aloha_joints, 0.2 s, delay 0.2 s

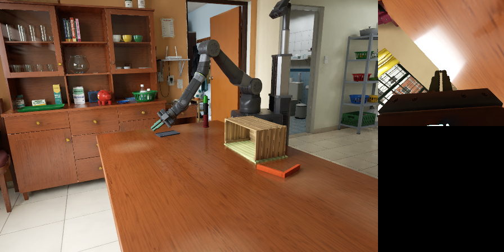R joints -27 62 78 32 -19 100, 730 244 857, 80 23 -55, -59 42 -69, 6. Torso joints 483. Base. Camera 626 1699 1210, -7 -97 -23, -100 8 -3
[-0.480, 1.079, 1.361, 0.561, -0.324, 1.745, 0.05, 0.483, 0.000, 0.000, 0.000]

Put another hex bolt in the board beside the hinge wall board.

[-0.512, 1.069, 1.336, 0.563, -0.183, 1.588, 0.00, 0.484, 0.000, 0.000, 0.000]
